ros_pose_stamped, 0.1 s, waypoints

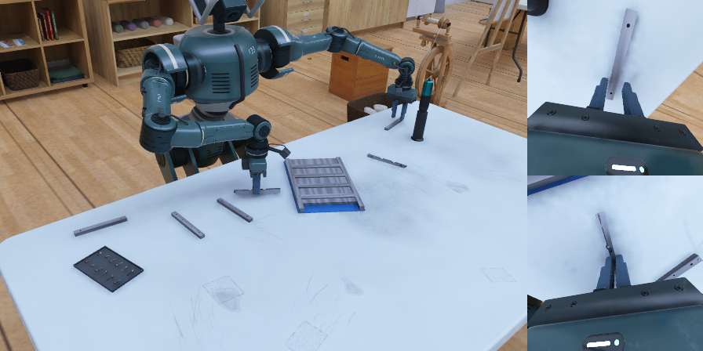R 348 -85 780, 0 0 -100, 85 -53 0, 6. L 247 725 789, 0 0 -100, -98 -22 0, 27. Base. Camera 1356 -873 1575, -67 54 -50, 62 79 3
right_pose: {position: {x: 0.3478, y: -0.0850, z: 0.7803}, orientation: {x: 0.875, y: 0.484, z: 0.000, w: 0.001}}
right_gripper: {position: 0.0056}
left_pose: {position: {x: 0.2467, y: 0.7251, z: 0.7894}, orientation: {x: -0.781, y: 0.624, z: 0.002, w: 0.002}}
left_gripper: {position: 0.0269}
base: {forward: 0.0000, left: 0.0000, turn_left: 0.000}

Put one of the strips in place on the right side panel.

right_pose: {position: {x: 0.3478, y: -0.0851, z: 0.7758}, orientation: {x: 0.877, y: 0.480, z: 0.000, w: 0.001}}
right_gripper: {position: 0.0000}
left_pose: {position: {x: 0.2475, y: 0.7254, z: 0.7797}, orientation: {x: -0.779, y: 0.627, z: 0.001, w: 0.002}}
base: {forward: 0.0003, left: -0.0003, turn_left: 0.000}
